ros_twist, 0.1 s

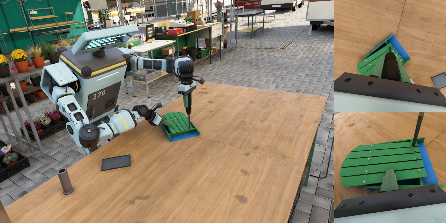R 480 124 807, 38 67 -64, 87 -50 0, 0. L 605 158 950, 1 0 -100, 0 -100 0, 32. Base. Camera 1285 -902 1484, -56 72 -41, 81 58 -9

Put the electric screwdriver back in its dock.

right_twist: {linear: {x: 0.000, y: 0.000, z: 0.000}, angular: {x: 0.00, y: 0.00, z: 0.00}}
right_gripper: {position: 0.000}
left_twist: {linear: {x: 0.000, y: 0.000, z: 0.026}, angular: {x: 0.00, y: 0.00, z: 0.00}}
left_gripper: {position: 0.000}
cmd_vel: {linear: {x: 0.000, y: 0.000}, angular: {z: 0.00}}
